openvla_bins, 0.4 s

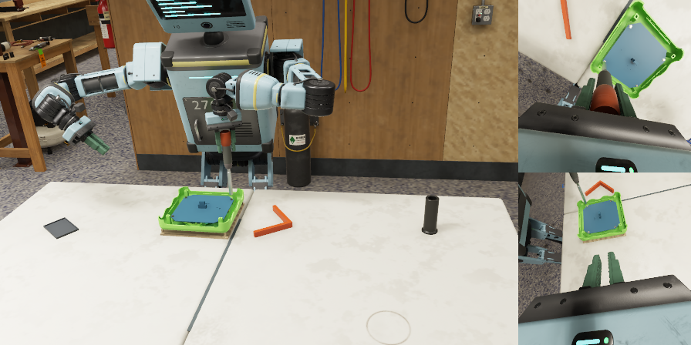R -505 -76 1668, 76 62 17, -16 43 -89, 14. L -107 -81 1678, 7 91 41, -98 14 -15, 35. Base. Camera 868, -7 -90 -42

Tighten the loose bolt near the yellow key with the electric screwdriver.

128 128 128 128 128 128 32 125 113 115 128 130 129 1 128 128 128
